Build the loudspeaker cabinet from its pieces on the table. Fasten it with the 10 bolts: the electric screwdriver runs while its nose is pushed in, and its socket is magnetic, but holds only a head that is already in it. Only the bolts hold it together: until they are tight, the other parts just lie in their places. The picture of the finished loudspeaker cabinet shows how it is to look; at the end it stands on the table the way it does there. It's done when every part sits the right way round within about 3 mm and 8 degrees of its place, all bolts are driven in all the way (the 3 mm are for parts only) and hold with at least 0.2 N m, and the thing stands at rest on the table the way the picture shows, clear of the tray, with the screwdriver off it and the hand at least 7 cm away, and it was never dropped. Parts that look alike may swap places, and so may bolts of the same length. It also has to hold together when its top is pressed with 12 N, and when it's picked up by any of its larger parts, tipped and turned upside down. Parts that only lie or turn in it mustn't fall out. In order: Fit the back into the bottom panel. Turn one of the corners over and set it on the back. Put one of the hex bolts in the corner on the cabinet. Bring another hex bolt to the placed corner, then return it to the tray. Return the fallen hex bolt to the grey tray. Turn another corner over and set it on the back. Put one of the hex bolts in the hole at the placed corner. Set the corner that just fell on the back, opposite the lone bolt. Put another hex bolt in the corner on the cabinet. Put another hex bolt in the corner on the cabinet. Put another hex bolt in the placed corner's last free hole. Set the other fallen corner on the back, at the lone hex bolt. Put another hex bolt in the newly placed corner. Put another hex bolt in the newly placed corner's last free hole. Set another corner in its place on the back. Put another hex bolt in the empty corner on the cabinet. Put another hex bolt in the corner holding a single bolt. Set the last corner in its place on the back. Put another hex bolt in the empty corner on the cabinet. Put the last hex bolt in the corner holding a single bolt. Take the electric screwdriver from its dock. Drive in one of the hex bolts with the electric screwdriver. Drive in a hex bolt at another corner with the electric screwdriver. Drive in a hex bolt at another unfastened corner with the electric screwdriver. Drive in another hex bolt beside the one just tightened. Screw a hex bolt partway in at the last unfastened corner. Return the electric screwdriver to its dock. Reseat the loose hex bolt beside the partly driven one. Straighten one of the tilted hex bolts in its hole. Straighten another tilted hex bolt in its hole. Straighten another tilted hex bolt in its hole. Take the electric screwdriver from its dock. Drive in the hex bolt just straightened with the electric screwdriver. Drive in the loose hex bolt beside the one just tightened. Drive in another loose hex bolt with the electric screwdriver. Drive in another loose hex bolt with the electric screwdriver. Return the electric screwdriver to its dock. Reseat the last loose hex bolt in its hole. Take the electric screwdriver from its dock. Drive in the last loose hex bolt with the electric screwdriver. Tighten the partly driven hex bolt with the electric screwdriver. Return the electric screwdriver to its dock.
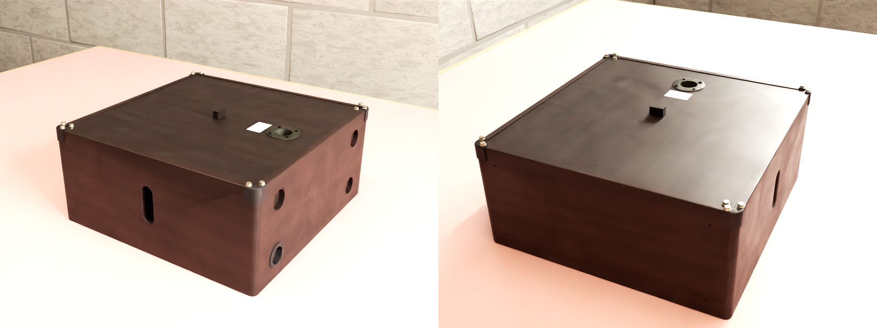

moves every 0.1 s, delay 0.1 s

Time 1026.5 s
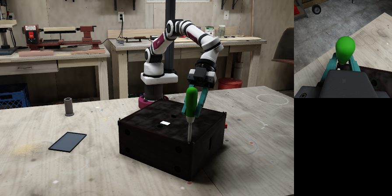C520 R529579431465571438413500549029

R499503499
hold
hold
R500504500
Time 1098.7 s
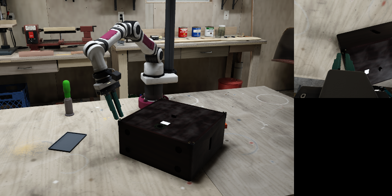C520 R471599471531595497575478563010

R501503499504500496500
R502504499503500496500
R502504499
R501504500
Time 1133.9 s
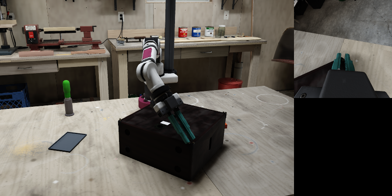C520 R531599427551575459417530453010

R500502501
R500502501
R501501501
R501501501
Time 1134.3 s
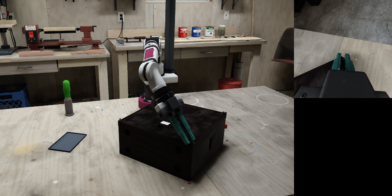C520 R531600428549577459416529453010

R500501501
R500501501
hold
hold
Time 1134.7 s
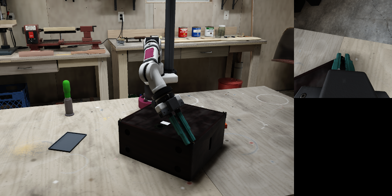C520 R531601428549577459416529453010

hold
hold
hold
R499500500
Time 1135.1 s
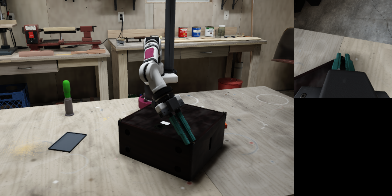C520 R531601428549577459416529453010

R498500500
hold
hold
hold
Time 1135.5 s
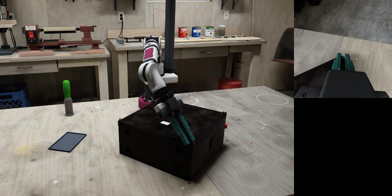C520 R531601428549577459416529453010

hold
hold
R500500500500500500496
hold
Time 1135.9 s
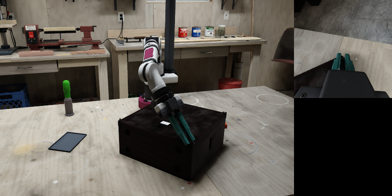C520 R531601428549577459416529453010

hold
hold
hold
R500500500500500500497
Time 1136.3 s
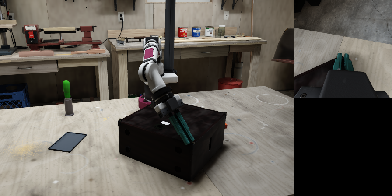C520 R531601428549577459416529453006

hold
hold
R500500500500500500505
hold
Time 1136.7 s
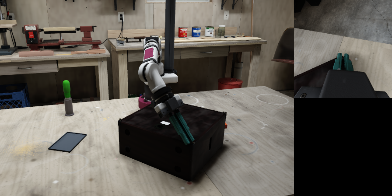C520 R531601428549577459416529453006

hold
hold
R500500500499500500500
R500499500498500501500
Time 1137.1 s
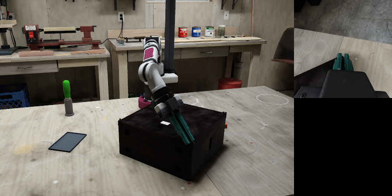C520 R531601428549577459416529453006

R500499500497500501500
R500500500497500500500
R500500500497500500500
R500500500497500501500
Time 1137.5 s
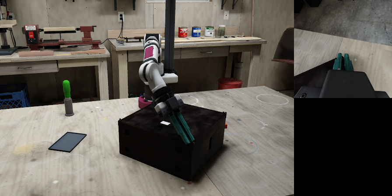C520 R531600428549575456416526452006

R500500500497500501500
R500500500497500501500
R500500499497500501500
R499500499496500500500
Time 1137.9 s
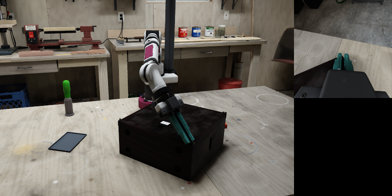C520 R531600429548574452416523451006

R499500500496500500500
R500500500496500501500
R500500500496500501500
R500500500496500501500
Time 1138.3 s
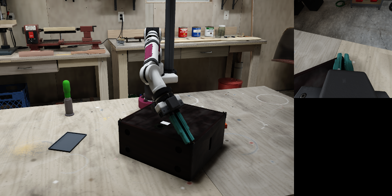C520 R531600429547571448416520450006

R500500500496500501500
R500499500496500501500
R500499500497500501500
R500500500497500501500
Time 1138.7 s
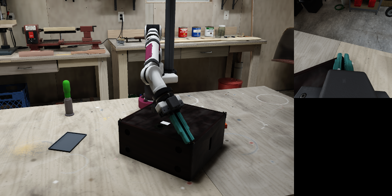C520 R531600429546568444415515449006

R499500500496500501500
R499499500496500500500
R499500501497500501500
R499500501497500501500
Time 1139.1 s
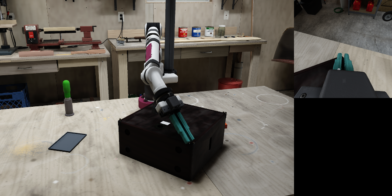C520 R531600429546566440415512448006

R499500501496500501500
R499500501496500501500
R499500501497500501500
R499500501497500501500
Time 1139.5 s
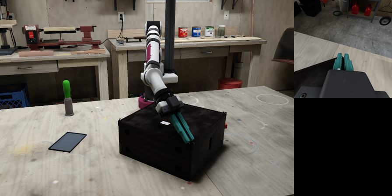C520 R531600429545563436415508448006

R499500501497500501500
R499500501497500501500
R499500501498500501500
R499500501498500501500
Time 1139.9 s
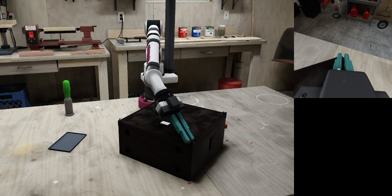C520 R531600429544560433415505448006

R499500500497500501500
R499500500497500501500
R499500500497500501500
hold
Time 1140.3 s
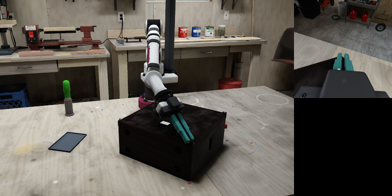C520 R531600429544558431415502447006

R499500500499500501500
hold
R500501501
hold
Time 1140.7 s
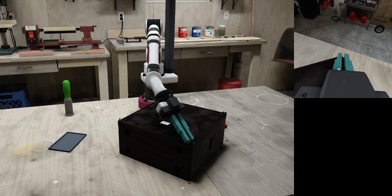C520 R531600429544556430415500447006

R500500501500500500500
hold
R500501500
hold
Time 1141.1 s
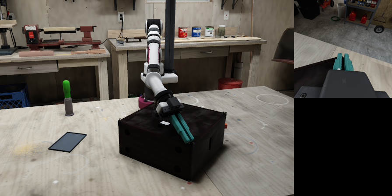C520 R531600429544556430415500447006

hold
hold
hold
hold
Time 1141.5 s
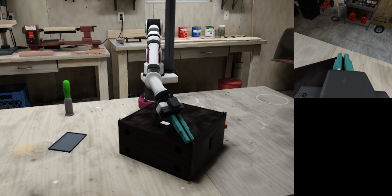C520 R531600429544556430415500447006

hold
hold
hold
hold
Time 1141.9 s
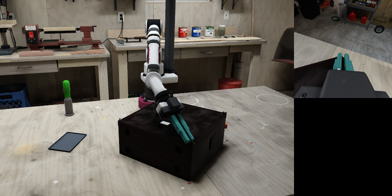C520 R531600429544556430415500447006

R500501500500500500514
R500501500500500500504
hold
hold
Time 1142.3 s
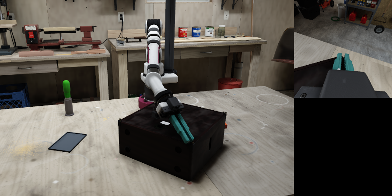C520 R531600429544556430415500447015

hold
hold
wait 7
R500499500
R500498500
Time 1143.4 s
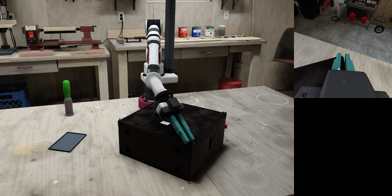C520 R531600429544556430415500447010

R500496500
R500495500
R500495499
R500496500
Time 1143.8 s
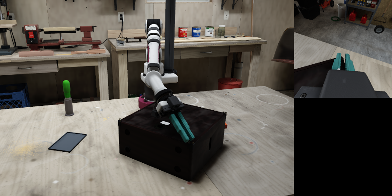C520 R531599429544556430415500447010

R500497500
hold
hold
hold
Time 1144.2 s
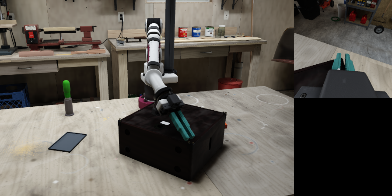C520 R531598429544556430415500447010

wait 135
R500498500
R500496501
R501492502
R503488502501500500500
R508487506503499501500
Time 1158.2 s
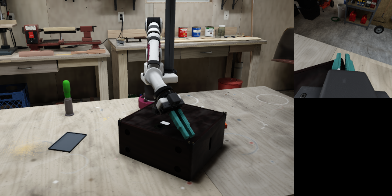C520 R531596430544556430415500447010

R514490513506498503500
R520494520510496504500
R526498525513495505500
R530501529515495507500
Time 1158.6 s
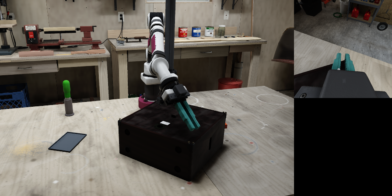C520 R537591435544563436417501445010

R531502532515495508500
R530503534515495508500
R529505535516495509500
R529506535516495510500
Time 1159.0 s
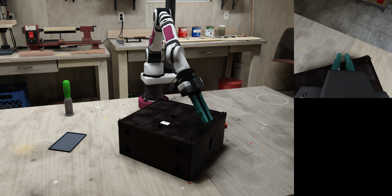C520 R550592448540579454420505440010

R529506535515495510500
R528506535514495511500
R527507534514495511500
R525508534513496512500
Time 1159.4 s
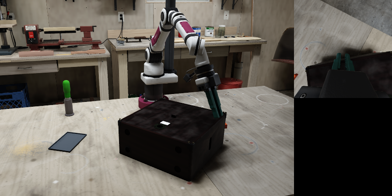C520 R562594463529592474424506435010

R524509536513496513500
R522508536512496512500
R520508534511496511500
R516507527508497509500
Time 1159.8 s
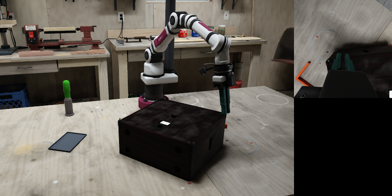C520 R572597478512599493427504432010

R510504518506498506500
R505502509504499503500
R502501503
hold
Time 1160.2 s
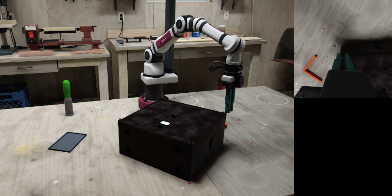C520 R577599486502600502429502430010

hold
hold
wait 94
R500500500500499501500
R500501501499495501500
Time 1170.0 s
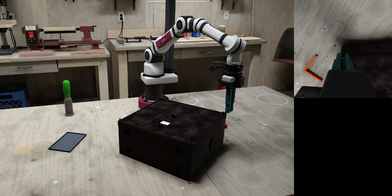C520 R577599487502600502429503430010

R500501501498491501500
R500501502497488502500
R499502502497488503500
R499502502498491502500
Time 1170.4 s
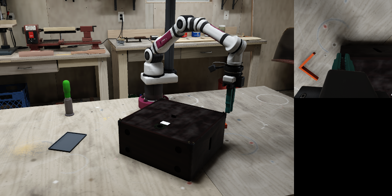C520 R577600487500600500438499422010

R499502501
R498502501
R498502501
R499502500
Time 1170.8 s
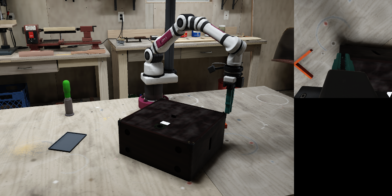C520 R576601488498600498444497417010

R499502500
R499502500
hold
R500501500
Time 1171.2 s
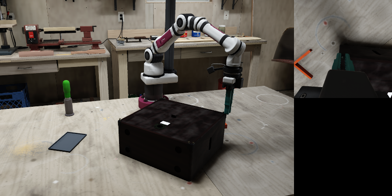C520 R576602488498600498444497417010

hold
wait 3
R500500500500500500496
hold
hold
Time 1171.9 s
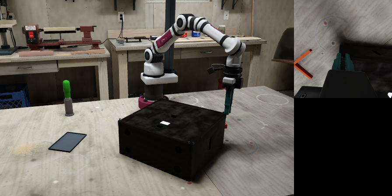C520 R576602488498600498444497417007

hold
hold
R500500500500500500497
hold
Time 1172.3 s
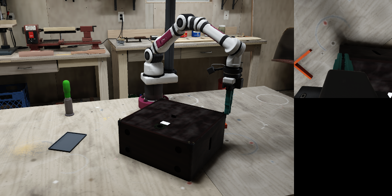C520 R576602488498600498444497417006

hold
R500500500500500500505
hold
hold
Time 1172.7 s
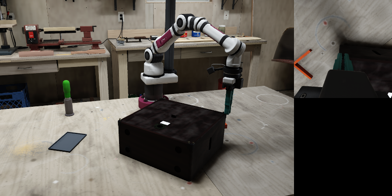C520 R576602488498600498444497417006

R500500500500500499500
R500500500499500498500
R500500500498500497500
R500500500498500497500
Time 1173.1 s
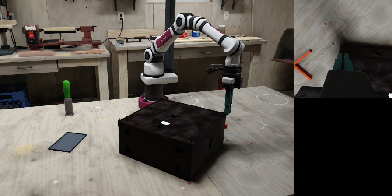C520 R576602488500600497444497417006

R500500500498500497500
R500499500498500496500
R500499500498500496500
R500500500498500497500
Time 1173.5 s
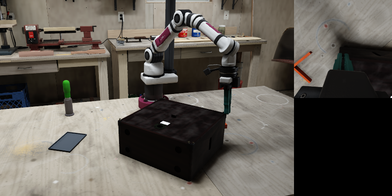C520 R576602488506600493444498417006

R500500500498500497500
R500499500498500497500
R500499500498500496500
R500499500498500496500
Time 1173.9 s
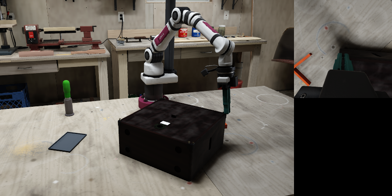C520 R576601488511599490443498418006

R500499500498500497500
R500499500498500497500
R500500500498500497500
R500500501498500497500
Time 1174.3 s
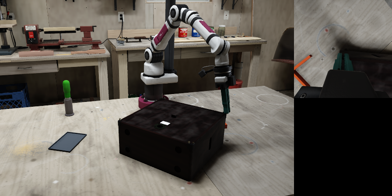C520 R576601488517598487443498418006

R500499501498500496500
R500499500498500496500
R500499500498500497500
R499500500498500497500
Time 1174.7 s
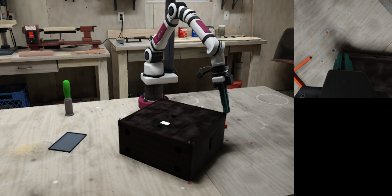C520 R576601488522596483443499418006

R499500500498500497500
R500500500499500497500
R500500500499500497500
R500500500498500497500
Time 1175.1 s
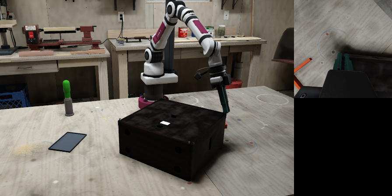C520 R575601488527594481443500418006

R499500500498500498500
R499500500499500498500
R500500500499500498500
R500499501499500498500
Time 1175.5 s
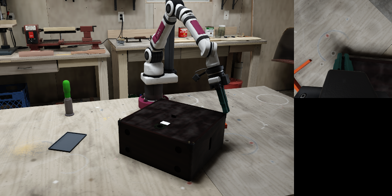C520 R575601488531593479443500418006

R500499500499500498500
R500500500
hold
R500501501
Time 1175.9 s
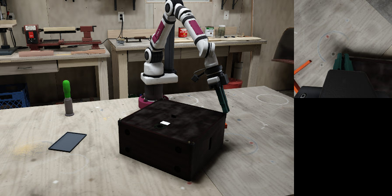C520 R575601488532592478443500418006

hold
hold
R500501500
hold
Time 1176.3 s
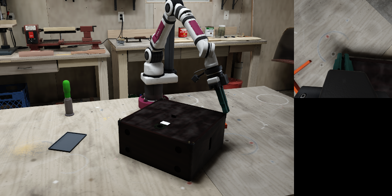C520 R575601488532592477443500418006

hold
hold
hold
hold
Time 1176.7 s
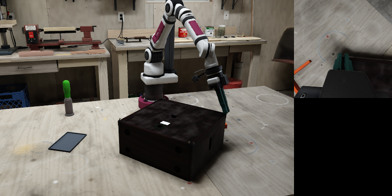C520 R575601488532592478443500418006

hold
hold
hold
hold
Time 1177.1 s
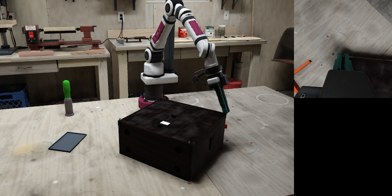C520 R575601488532592478443500418006

R500500500500500500515
R500500500500500500504
hold
hold
